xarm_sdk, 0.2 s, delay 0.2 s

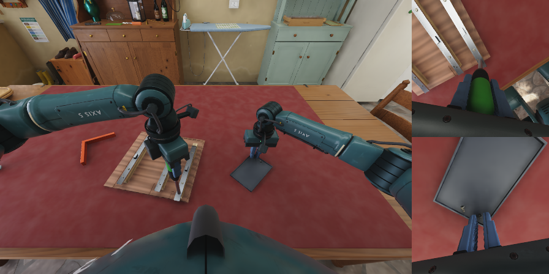R 517 -198 20, 1 0 -100, 2 100 0, 11. L 351 86 174, -2 0 -100, -80 -60 2, 30. Base. Head 0 45. Camera 110 0 527, 71 0 -71, 0 -100 0
right.set_servo_cartesian([516.7, -198.0, 20.5, -180.0, 0.5, 178.9])
right.set_gripper_position(82)
left.set_servo_cartesian([351.3, 86.3, 173.7, 179.0, 0.8, -53.2])
left.set_gripper_position(232)
base.move(0.0, 0.0, 0.0)
head.move(0.0, 44.9)

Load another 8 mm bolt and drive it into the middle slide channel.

right.set_servo_cartesian([516.6, -199.4, 17.2, -180.0, 0.4, 178.9])
right.set_gripper_position(100)
left.set_servo_cartesian([351.3, 86.9, 168.8, 179.1, 1.0, -53.2])
left.set_gripper_position(1)
head.move(0.2, 44.9)
